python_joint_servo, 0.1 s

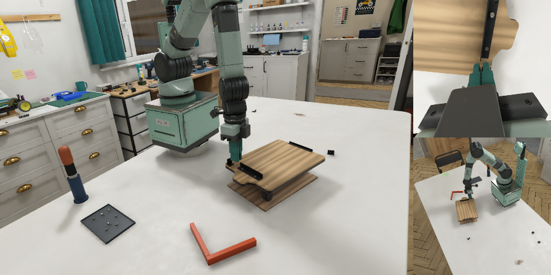R joints 11 38 -9 129 23 14 -40, 344 -148 119, 0 0 -100, 0 -100 0, 6. Camera 717 -763 517, -57 71 -41, 80 59 -8
arm.servo_j([0.194, 0.656, -0.160, 2.256, 0.396, 0.251, -0.702])
arm.gripper.move(0.006)

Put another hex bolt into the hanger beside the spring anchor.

arm.servo_j([0.207, 0.671, -0.146, 2.259, 0.400, 0.231, -0.708])
arm.gripper.move(0.000)
